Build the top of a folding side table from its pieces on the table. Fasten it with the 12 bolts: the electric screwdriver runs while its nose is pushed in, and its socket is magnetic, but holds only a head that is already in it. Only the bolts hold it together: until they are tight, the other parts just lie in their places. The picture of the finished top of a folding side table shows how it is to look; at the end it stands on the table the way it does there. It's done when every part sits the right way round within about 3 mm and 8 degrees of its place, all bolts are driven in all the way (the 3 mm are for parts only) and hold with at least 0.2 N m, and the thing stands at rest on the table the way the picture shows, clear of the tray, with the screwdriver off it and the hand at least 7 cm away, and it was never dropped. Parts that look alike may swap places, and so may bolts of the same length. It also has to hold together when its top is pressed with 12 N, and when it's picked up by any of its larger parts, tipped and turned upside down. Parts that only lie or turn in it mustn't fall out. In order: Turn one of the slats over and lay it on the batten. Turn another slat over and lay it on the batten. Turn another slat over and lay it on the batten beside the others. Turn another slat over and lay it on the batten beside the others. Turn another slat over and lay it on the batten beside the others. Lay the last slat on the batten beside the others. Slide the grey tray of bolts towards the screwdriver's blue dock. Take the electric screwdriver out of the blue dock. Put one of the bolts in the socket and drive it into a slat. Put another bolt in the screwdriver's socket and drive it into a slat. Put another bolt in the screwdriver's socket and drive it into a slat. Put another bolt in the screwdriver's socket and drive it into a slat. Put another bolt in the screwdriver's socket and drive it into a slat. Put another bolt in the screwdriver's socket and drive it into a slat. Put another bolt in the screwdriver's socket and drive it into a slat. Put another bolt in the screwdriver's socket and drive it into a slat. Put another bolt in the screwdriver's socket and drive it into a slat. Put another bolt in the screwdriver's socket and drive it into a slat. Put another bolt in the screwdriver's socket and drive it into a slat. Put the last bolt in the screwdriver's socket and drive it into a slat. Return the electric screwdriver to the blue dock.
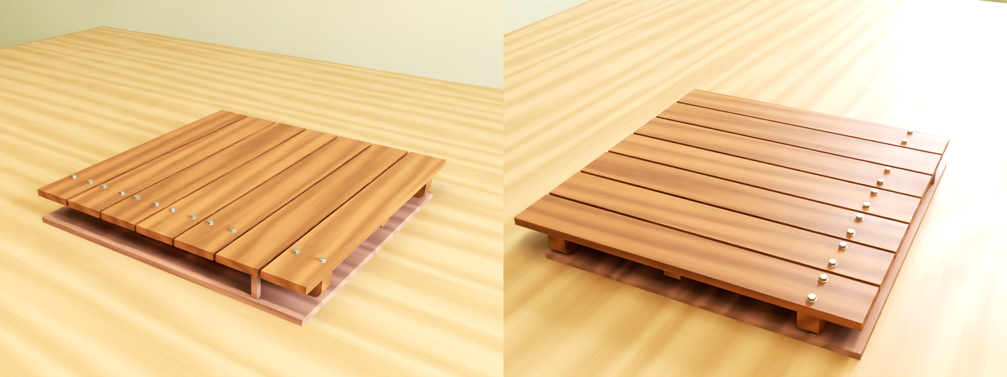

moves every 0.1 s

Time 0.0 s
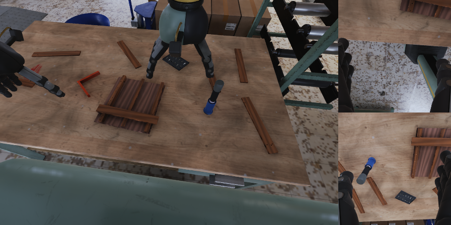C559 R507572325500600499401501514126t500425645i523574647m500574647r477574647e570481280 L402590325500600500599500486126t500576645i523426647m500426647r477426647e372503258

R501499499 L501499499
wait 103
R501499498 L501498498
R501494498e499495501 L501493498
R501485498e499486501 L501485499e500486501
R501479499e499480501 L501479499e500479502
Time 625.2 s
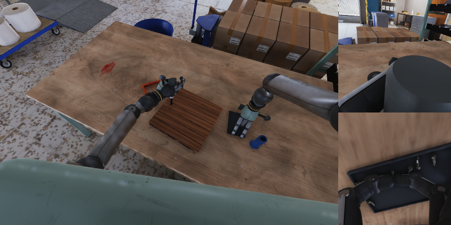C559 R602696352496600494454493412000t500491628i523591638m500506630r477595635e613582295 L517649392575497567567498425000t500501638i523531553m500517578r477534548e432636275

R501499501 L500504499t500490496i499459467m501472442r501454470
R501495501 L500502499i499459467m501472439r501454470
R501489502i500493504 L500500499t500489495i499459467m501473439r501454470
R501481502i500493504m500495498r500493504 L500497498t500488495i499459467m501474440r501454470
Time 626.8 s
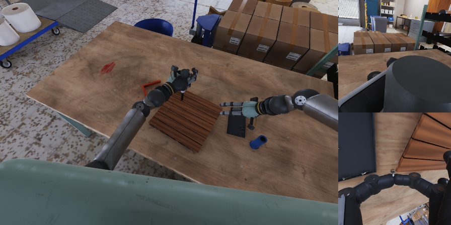C559 R585674354461586534410457507000t500491628i523578645m500505630r477578645e635583262 L530629387574495567567497425000t500498637i523531553m500517578r477534548e440638271

R481491500496530527500m500496498 L520484492t500489495i499459467m501472443r501454471
R481491500495529528500 L519484491t500495498i499459467m501473442r501454471
R481491500494528530500 L520484490t500496498i499459467m501473439r501454471
R482491500493525531500 L520484491i499459467m501471441r501454471
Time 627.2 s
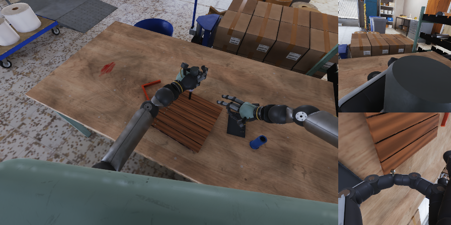C559 R575669355447567551454426549000t500491628i523578645m500505630r477578645e636587252 L540622383574495567567497425000t500500638i523531553m500517578r477534548e445638271

R481491500492523531500 L520484492t500491497i499459467m501471441r501454471
R480491500491522533500e496514489 L520484491t500490496i499459467m501472442r501454471
R479491500490520534500 L518485492t500489496i499459467m501470442r501454471
R480491500489518535500 L517487492t500488495i499459467m501471441r501454471e511499503
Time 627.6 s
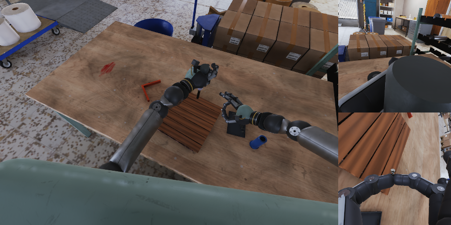C559 R567665355437547562511426566000t500491628i523578645m500505630r477578645e635593247 L549616380574495567567497425000t500500638i523531553m500517578r477534548e452638271

R480491500489516535500 L515488492t500487494i499459467m501472442r501454471
R480491500488514536500 L513488493t500487494i499459467m501473442r501454471
R480491500488511536500 L512488494t500486494i499459467m501472439r501454471
R481492500488509535500 L511490495t500488495i499459467m501473439r501454471
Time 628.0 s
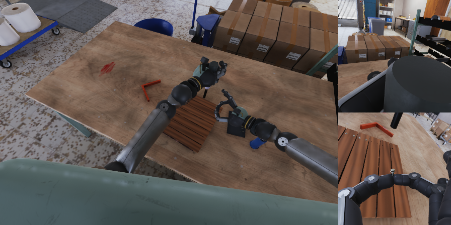C559 R560661356433526569553453570000t500491628i523578645m500505630r477578645e629603242 L555612377574495567567497426000t500499638i523531553m500517578r477534548e456637271

R480493501489507533500 L509492495i499459467m501474440r501454471
R481493504491504528500 L507496496t500487494i499459467m501474440r501454471
R481495507493502521500 L504499497i499459467m501471441r501454471
R484497511496501511500 L501502498t500486493i499459467m501471441r501454471
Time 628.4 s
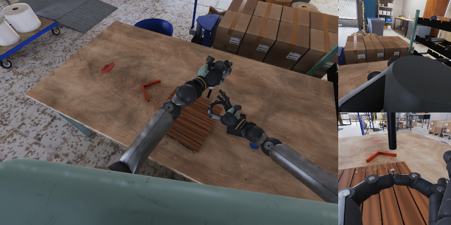C559 R552658358431506572572494569000t500491628i523578645m500505630r477578645e621614241 L559610376574495567567497426000t500499638i523531553m500517578r477534548e459636271

R487498511 L499504499i499459467m501472442r501454471
R491498508 L499503499t500485493i499459467m501474441r501454471
R494500503t500504497 L499501499t500485493i499459467m501471441r501454471
Lt500485492i499459467m501473440r501454471
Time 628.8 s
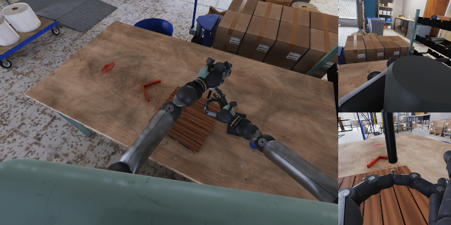C559 R547657362431503572573500569000t500491628i523578645m500505630r477578645e618616244 L560611376574495567567497426000t500498637i523531553m500517578r477534548e459636270

Lt500484492i499459467m501474440r501454471
Lt500494497i499459467m501474441r501454471
Lt500497499i499459467m501472443r501454471
Li499459467m501472439r501454471
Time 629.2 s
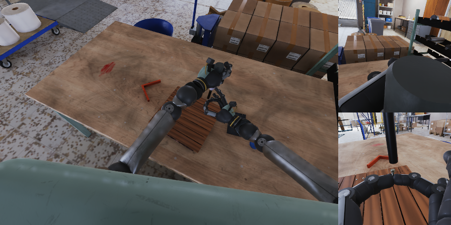C559 R547658362431503573573500569000t500491628i523578645m500505630r477578645e618616244 L560612376574495567567497426000t500499637i523531553m500517578r477534548e459637270

Lt500493498i499459467m501471442r501454471
Li499459467m501472443r501454471
Lt500490496i499459467m501472443r501454471
Lt500489496i499459467m501472440r501454471
Lt500488495i499459467m501473440r501454471
Rm500497499 Lt500488495i499459467m501474441r501454471
Lt500487494i499459467m501470441r501454471
Lt500486494i499459467m501471441r501454471
Lt500486493i499459467m501472442r501454471
Lt500488494i499459467m501473442r501454471
Lt500487494i499459467m501473442r501454471
Lt500487494i499459467m501471442r501454471
Li499459467m501471441r501454471
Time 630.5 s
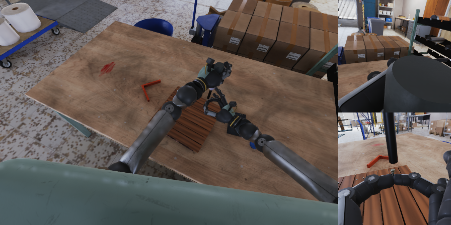C559 R547658362431503573573499569000t500491628i523578645m500505630r477578645e618616244 L560612376574495567567497426000t500498637i523531553m500517578r477534548e459637270

L498500499499499500500t500486493i499459467m501472442r501454471
L496504500499496500500i499459467m501474441r501454471
L495507500499494501500t500485493i499459467m501471441r501454471
R499498499 L495506500500494501500i499459467m501473440r501454471e500500496
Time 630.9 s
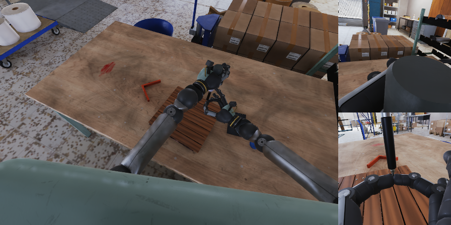C559 R547658362431503573573499569000t500491628i523578645m500505630r477578645e618616244 L558614376570496571571497430000t500498637i523531553m500517578r477534548e460637268

L496504500500496500500t500485493i499459467m501474440r501454471e496500502
L497504500t500489495i499459467m501472443r501454471e495500505
L499503499499499501500t500495498i499459467m501473442r501454471
L499501498t500496499i499459467m501473439r501454471
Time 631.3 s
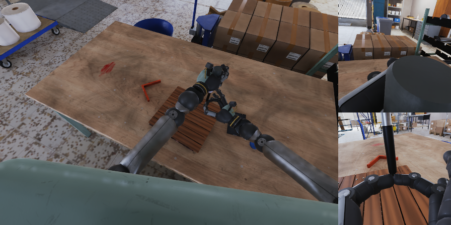C559 R547658362431503572573500569000t500491628i523578645m500505630r477578645e618616244 L558616376568496573573497432000t500499638i523531553m500517578r477534548e458637268

L500500497i499459467m501471442r501454471
L500499499500500500500t500492497i499459467m501472442r501454471
L499499501t500490496i499459467m501472442r501454471
L497499502t500489495i499459467m501472439r501454471
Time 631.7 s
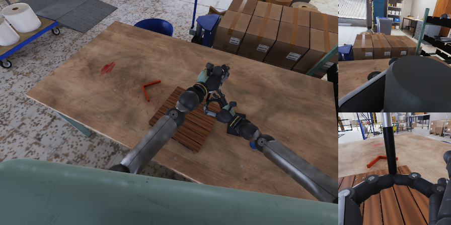C559 R547658362431503573573499569000t500491628i523578645m500505630r477578645e618616244 L558616377568496573573497432000t500501639i523531553m500517578r477534548e458637268

Lt500488494i499459467m501473439r502454471
L497498498t500487494i499459467m501474440r502454471
L498498497t500487494i499459467m501474440r502454471
L500498497t500486494i499459467m501471441r502454471
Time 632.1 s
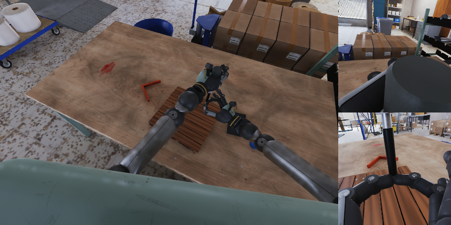C559 R547658362431503573573499569000t500491629i523578645m500505630r477578645e618616244 L558616377568495573573497432000t500499638i523531553m500517578r477534548e458637268

L501499498i499459467m501471441r502454471
L500500499t500488495i499459467m501472442r502454471
L499501500t500487494i499459467m501473442r502454471e498499504
Li499459467m501470442r502454471
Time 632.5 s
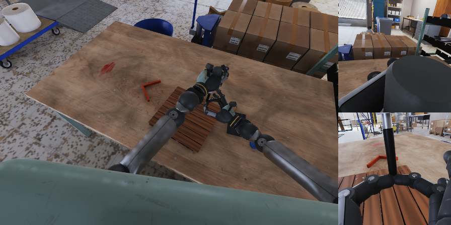C559 R547658362431503573573500569000t500491629i523578645m500505630r477578645e618616244 L558616377568495573573497432000t500499638i523531553m500517578r477534548e458637269

Li499459467m501471441r502454471
Lt500486493i499459467m501473440r502454471
Lt500485493i499459467m501474441r502454471
Li499459467m501472443r502454471
Lt500485493i499459467m501473440r502454471
Lt500487494i499459467m501471442r502454471
Lt500494498i499459467m501472441r502454471
Lt500497499i499459467m501473440r502454471
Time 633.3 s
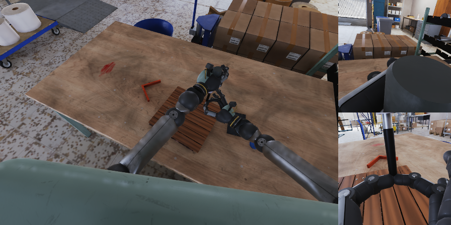C559 R547658362431503573573499569000t500491629i523578645m500505631r477578645e618616244 L558617377568496573573497432000t500499638i523531553m500517578r477534548e458637269

Li499459467m501471442r502454471
Li499459467m501472443r502454471
Li499459467m501472443r502454471
Lt500492497i499459467m501472440r502454471
Lt500491496i499459467m501473440r502454471
Lt500490496i499459467m501474441r502454471
Rm500497499 Lt500489495i499459467m501470442r502454471
Lt500488495i499459467m501471441r502454471
Li499459467m501472442r502454471
Lt500487494i499459467m501473442r502454471
Li499459467m501470442r502454471
Rt500503498m500498500 Lt500486494i499459467m501471442r502454471
Rt500501500m500499500 Lt500486493i499459467m501472443r502454471
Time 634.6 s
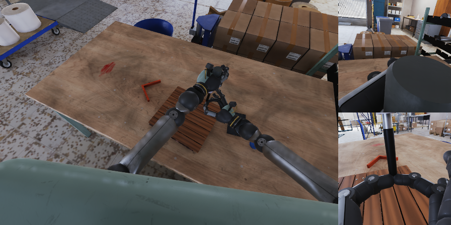C559 R547658362431503573573499569000t500491629i523578645m500505631r477578645e618616244 L558617377568496573573497432000t500499637i523531553m500517578r477534548e458637269

Rt500499500m500501500 Lt500485493i499459467m501472443r502454471
Lt500485493i499459467m501473440r502454471
Rt500498500m500502500 Lt500484493i499459467m501471442r502454471
Rt500498500m500502500 Lt500484492i499459467m501472441r502454471
Rt500495500m500505500 Lt500493497i499459467m501472442r502454471
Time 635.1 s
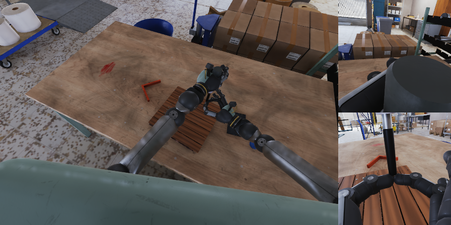C559 R547658362431503573573499569000t500489629i523578645m500507631r477578645e618616244 L558617377568496573573497432000t500497637i523531553m500517578r477534548e458637269

Rt500491500i500511494m500508500r500511494 Lt500496498i499459467m501473442r502454471
Rt500490501i500514492r500517491 Lt500497499i499459467m501473442r502454471
R499499499t500492500i500516490r500517490 Lt500497499i499459467m501470442r502454471
Rt500498500i500513491r500513491 Lt500495498i499459467m501471441r502454471
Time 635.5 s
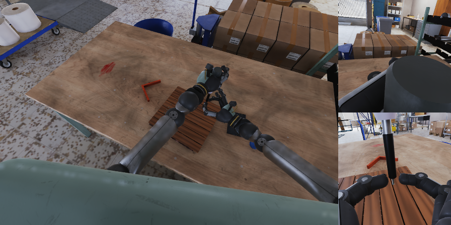C559 R547657362431503573573499569015t500481629i523590639m500514631r477592637e618616244 L558617377568496573573497432000t500501638i523531553m500517578r477534548e458637269

Rt500502500i500510493r500509493 Lt500493497i499459467m501472442r502454471
R500500497r500507494 L499496499t500492497i499459467m501472442r502454471
R503500494t500503500i500505496 L499492499t500491496i499459467m501470442r502454471
R508499490i500504497 L495491501t500490496i499459467m501471442r502454471
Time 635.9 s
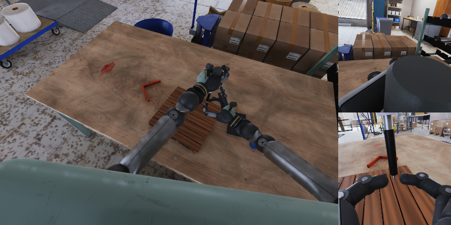C559 R548658361431503573573499569014t500482629i523600632m500515631r477601630e618616243 L558616377568495573573497432000t500502638i523531553m500517578r477534548e458637269

R516499483498500498500e514487489 L488494504t500489496i499459467m501472442r502454471
R523501480495500494500r500501499 L479501508499501500500t500488495i499459467m501470442r502454471
R529504483490500487500 L470510512500502500500t500488495i499459467m501472442r502454471
R530507487486499482500m500499499 L464518516500503500500t500487495i499459467m501472442r502454471
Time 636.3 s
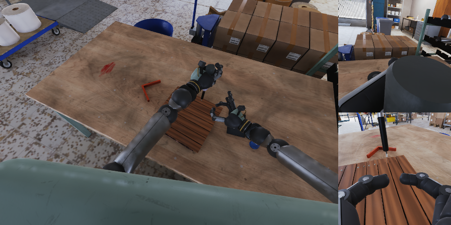C559 R556659355432512572573499569014t500483629i523603629m500515631r477602629e627608238 L552616380569495573573497431000t500500638i523531553m500517578r477534548e452638271

R531508490484498479500t500502499i500499501m500496498r500498502 L460521518499503500500t500487494i499459467m502472439r502454471
R529509491483498478500t500503498i500495504m500494497r500496504 L460520517499503501500t500486494i499459467m502473439r502454471
R530509491482498478500t500503498i500492506r500494505 L460522517t500485493i499459467m501474440r502454471e470497512
R529509491482498478500t500503499r500494505 L461521517500502500500i499459467m501474440r502454471
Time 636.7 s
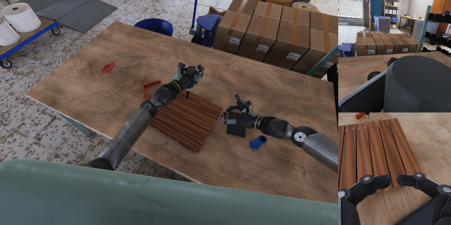C559 R571665350442553561569494572007t500485627i523598633m500510628r477599632e636593240 L534627388571496570570497428000t500499638i523531553m500517578r477534548e439637274

R530510492482497478500i500494505m500497500r500494505 L463519517500503500500t500484493i499459467m501471441r502454471
R529510493482496479500t500502500i500493504m500498500r500494505 L468517515t500484492i499459467m502473440r502454471
R529510493482496479500t500500502i500506495m500503503r500504497 L474519512499502501500t500483492i499459467m501474440r502454471
R528510493482496479500t500499501i500510492m500503502r500508493 L483518507t500493497i499459467m501474441r502454471
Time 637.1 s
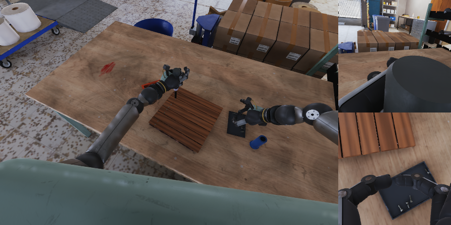C559 R585670346461582541564492577003t500487628i523592637m500508629r477594636e637588249 L520636395574495567567497426000t500498638i523531553m500517578r477534548e431635278

R528510493481496480500t500500501i500510492m500503502 L492516503t500496498i499459467m501472443r502454471
R527509494481496480500i500505496r500504496e485499544 L497515500t500497498i499459467m501473442r502454471
R525510494482496481500r500504496 L499511499t500496498i499459467m501470442r502454471
R522513494483497483500e481497544 L499506499i499459467m501472442r502454471
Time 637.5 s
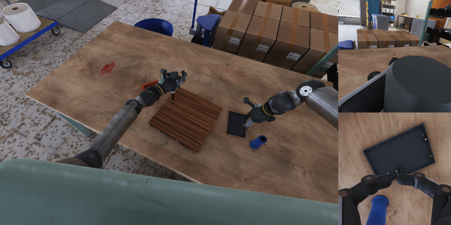C559 R597675343483597518558495581006t500487629i523602629m500511630r477599633e632588265 L518642396574495567567497426000t500501638i523531553m500517578r477534548e431635279

R516520495486497487500r500504496 L499502499t500493498i499459467m501472442r502454471
R511523497491498491500e484499529 L499501499t500492497i499459467m502472439r502454471
R504523497496499495500 L499501499t500491497i499459467m501471442r502454471
R500518499 L500500499t500490496i499459467m501472443r502454471
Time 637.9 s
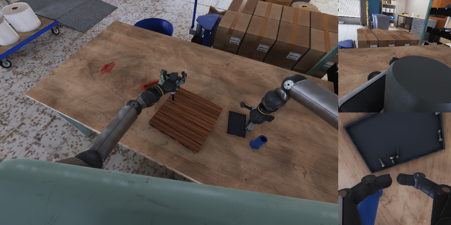C559 R605683341499600500555500584006t500487629i523603629m500511630r477598633e626587275 L518644396574495567567497426000t500502639i523531553m500517578r477534548e431635279

R498513498r500504496 L501499500t500489495i499459467m502472439r502454471
R498506499 Lt500488495i499459467m501471442r502454471
L497499499t500487495i499459467m501472443r502454471
R499500500 L496499497t500487495i499459467m502472439r502454471
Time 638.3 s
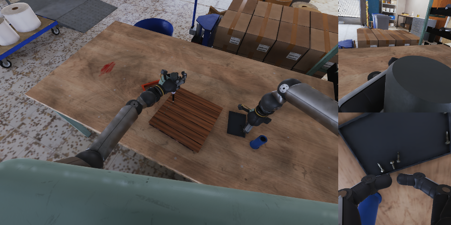C559 R604688341500600500555500584006t500487629i523603629m500511630r477598633e625589276 L518644396574496567567497426000t500500638i523531553m500517578r477534548e431635279

Rr500504496 L499499496t500487494i499459467m502473439r502454471
L502499498500500500500t500486493i499459467m501474440r502454471
Rr500506494 L501499501t500485493i499459467m501474440r502454471
L498499502t500484493i499459467m501471442r502454471
